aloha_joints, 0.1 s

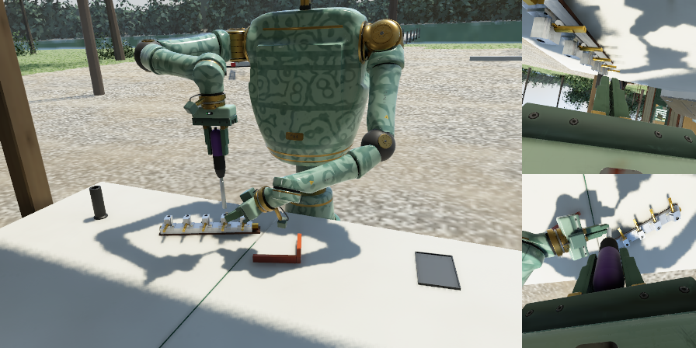R joints 92 35 -96 110 117 -99 101, 416 -120 301, 0 3 -100, 8 -100 -3, 33. L joints 34 10 -59 68 100 -53 122, 411 -100 100, -1 -85 -53, 100 -1 0, 3. Torso joints 431. Base. Camera 1300 437 618, -84 -41 -35, -42 91 -4
[0.587, 0.169, -1.025, 1.185, 1.753, -0.920, 2.122, 0.03, 1.600, 0.604, -1.675, 1.915, 2.045, -1.727, 1.759, 0.30, 0.431, 0.000, 0.000, 0.000]

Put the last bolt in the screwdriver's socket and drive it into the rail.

[0.587, 0.169, -1.025, 1.185, 1.753, -0.920, 2.122, 0.00, 1.597, 0.601, -1.676, 1.917, 2.039, -1.723, 1.764, 0.00, 0.432, 0.000, 0.000, 0.000]
